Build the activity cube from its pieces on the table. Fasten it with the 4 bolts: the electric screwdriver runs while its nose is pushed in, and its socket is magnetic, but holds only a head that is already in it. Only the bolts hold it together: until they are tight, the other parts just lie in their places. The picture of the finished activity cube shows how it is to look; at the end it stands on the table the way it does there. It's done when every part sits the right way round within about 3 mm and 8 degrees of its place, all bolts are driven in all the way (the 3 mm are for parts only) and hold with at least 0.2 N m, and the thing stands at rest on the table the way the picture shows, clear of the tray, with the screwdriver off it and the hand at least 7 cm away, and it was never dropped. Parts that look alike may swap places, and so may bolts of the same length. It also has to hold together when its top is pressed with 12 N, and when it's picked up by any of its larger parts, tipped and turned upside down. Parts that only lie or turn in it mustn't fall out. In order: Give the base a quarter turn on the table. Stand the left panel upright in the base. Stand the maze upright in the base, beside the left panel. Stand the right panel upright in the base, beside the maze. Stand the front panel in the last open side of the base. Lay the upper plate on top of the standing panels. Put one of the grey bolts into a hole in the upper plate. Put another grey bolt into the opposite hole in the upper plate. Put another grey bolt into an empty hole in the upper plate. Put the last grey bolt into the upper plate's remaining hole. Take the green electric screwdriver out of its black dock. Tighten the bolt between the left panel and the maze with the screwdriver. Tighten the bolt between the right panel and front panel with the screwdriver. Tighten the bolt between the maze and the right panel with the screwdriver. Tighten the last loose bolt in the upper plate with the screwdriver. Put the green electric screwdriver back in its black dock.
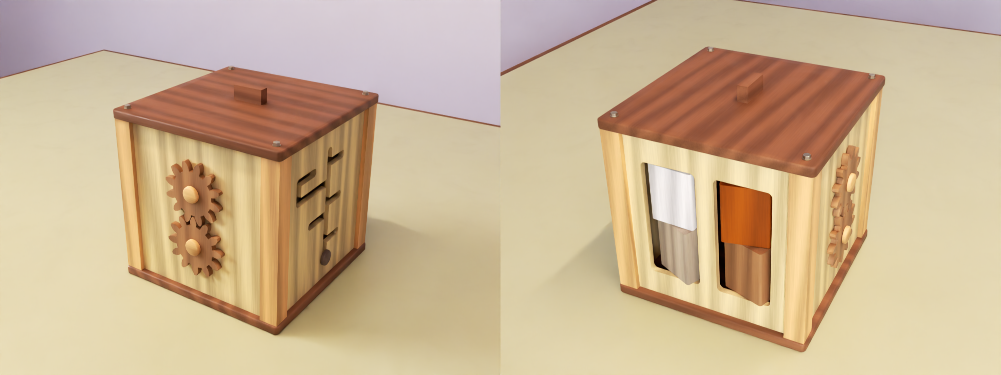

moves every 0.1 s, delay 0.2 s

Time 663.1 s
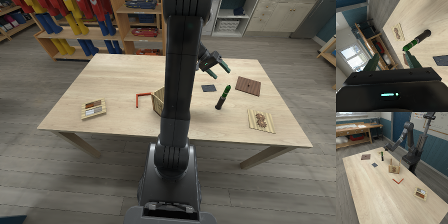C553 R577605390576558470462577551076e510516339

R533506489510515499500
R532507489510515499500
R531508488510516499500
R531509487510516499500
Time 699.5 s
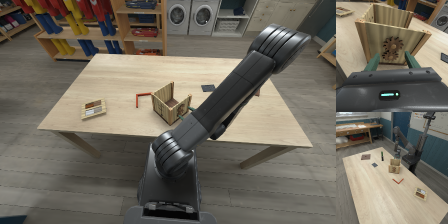C553 R523653365449543575572474564072e564534331

R501487496496502496500
hold
hold
hold
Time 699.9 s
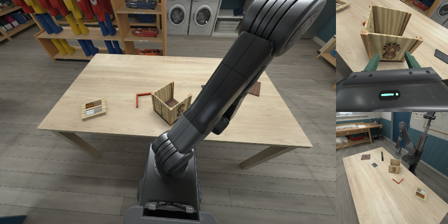C553 R524647364455551573573474564072e551522324

R499499500
hold
hold
hold
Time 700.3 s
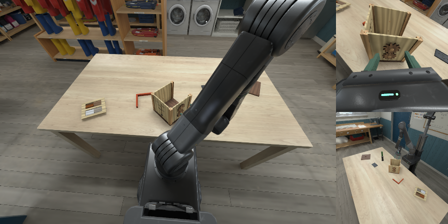C553 R524647364454551573573474564072e551522324

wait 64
R499500500500500500520
R497494496499497498500
R492485490498493496500
R485479485497490494500
R480476484496487493500
R476477486496485492500
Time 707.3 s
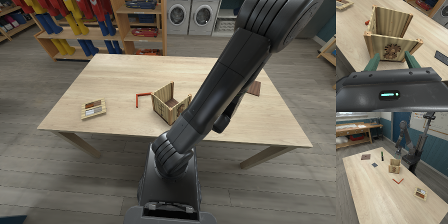C553 R522642361452554568567472569087e539514318

R472480488496485492500
R468483492495484493500
R465486497495484494500
R463489502496483495500
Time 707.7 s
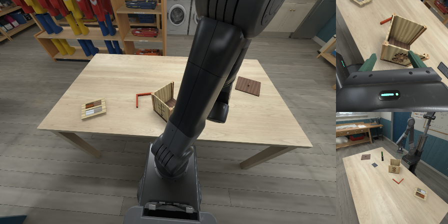C553 R511633355445565553546471584092e514505305

R461491505497483496500
R460494508498483497500
R459496509498483497500
R460498511499483497500
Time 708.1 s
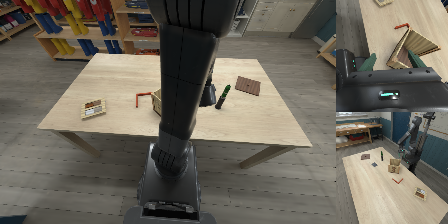C553 R494628356439572534521473594092e504504299

R460499512499483498500
R460500512499483498500
R459501513500483497500
R459503513501483497500
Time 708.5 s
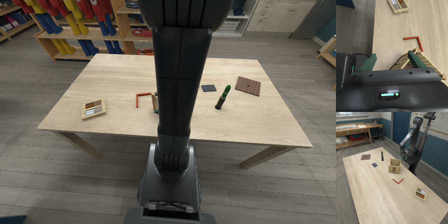C553 R473628362436576513490475596092e501504304

R459505512501483497500
R460505511501483497500
R460506511502483497500
R460507511502484497500
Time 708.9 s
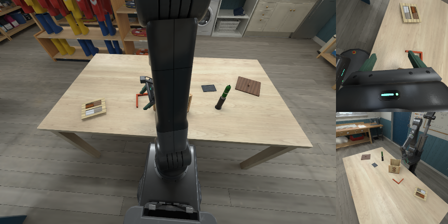C553 R457629366439579499467476591092e494506314

R460508510503484496500
R460508510504484496500
R460509509504484496500
R460511509504484496500
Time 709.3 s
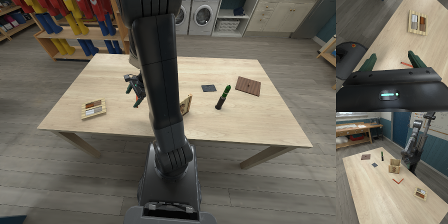C553 R439633371446583487443475579092e483510323

R460512508505485496500
R460512508505485496500
R460512508506485496500
R461513507506485497500
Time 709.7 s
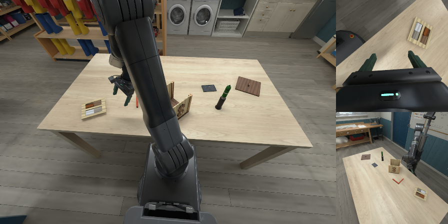C553 R421638375456588480424475561092e470517331

R462513507507485497500
R463514508508485496500
R463514507508485496500
R462514507508485496500
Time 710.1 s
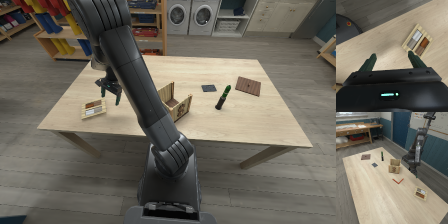C553 R403644379466592480411476538092e456525335

R462514508508486496500
R463514509509486496500
R463514509509486496500
R463514509510486496500
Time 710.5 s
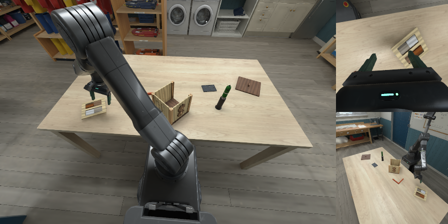C553 R386651383477596484403480514092e442535336

R464514509510486496500
R465514509511487496500
R465513510512487497500
R466512510511487497500
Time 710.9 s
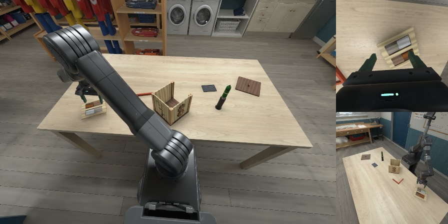C553 R369658387487599495401486490092e429547336

R468510511511488496500
R472508510511489496500
R476507509510491497500
R484504506507494499500
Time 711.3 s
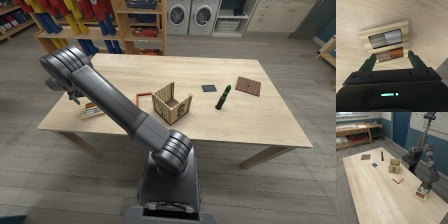C553 R354663392493599510405496469092e418559334

R494501502503498500500
hold
hold
hold
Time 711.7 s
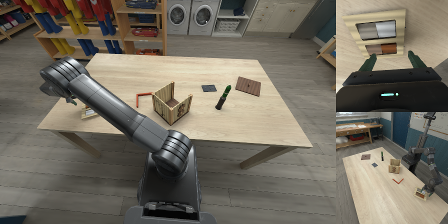C553 R349665394494598517407501462092e416563333

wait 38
R501500500
R501506500
R500514500
R500519500
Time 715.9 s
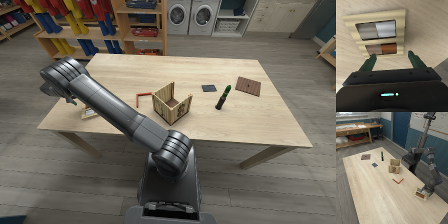C553 R349666394494598517407501463092e415564334

R501522499
R501520499
R501517499
R501512500
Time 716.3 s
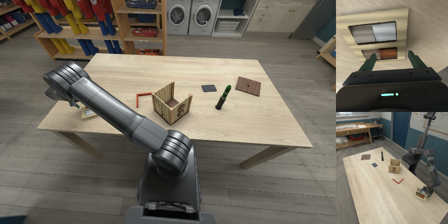C553 R348676394494598517407501463092e413569335

R501508500
R501504499
hold
hold
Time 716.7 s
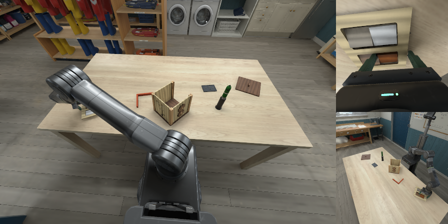C553 R348680394494598517407501463092e412572335

hold
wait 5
R500499500500500500475
hold
hold
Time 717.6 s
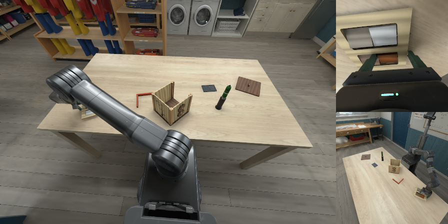C553 R348680394495598517407501463092e412572335

R501500499
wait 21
R501499499
R501492499
R501484499
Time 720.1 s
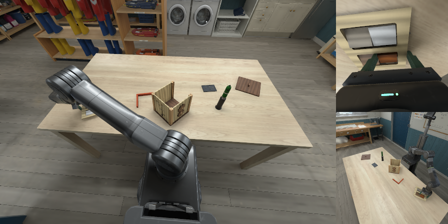C553 R348680394495598518407502462083e412572335

R501475500
R501469499
R501463499
R501460499
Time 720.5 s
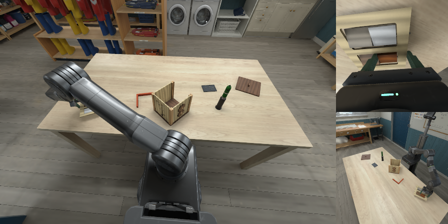C553 R349670394494598517407501463083e415566334

R501457500
R500455500
R501454499
R501455499
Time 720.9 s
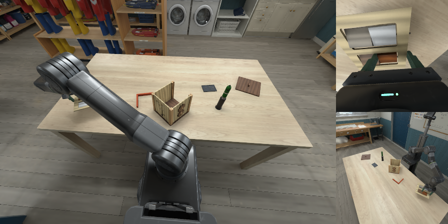C553 R348652394494598517407501463083e419557332

R501456499
R501458499
R500463499
R500470499
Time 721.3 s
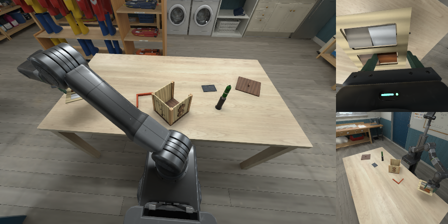C553 R348633394494598517407501463083e423550330

R501482500
hold
hold
hold
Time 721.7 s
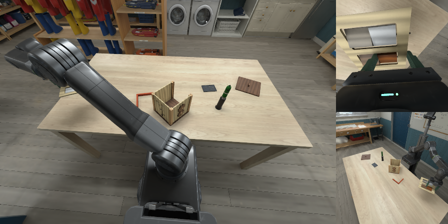C553 R348624394494598517407501463083e424548329

hold
B500498500
B502492500
B504483500
B506475500
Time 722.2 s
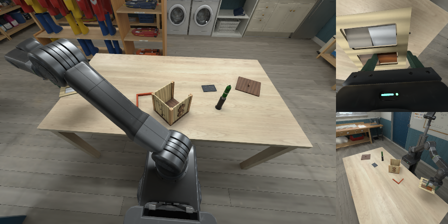C553 R348625394494598517407501463083e425548329

B508467500
B510459500
B511452500
B513447500
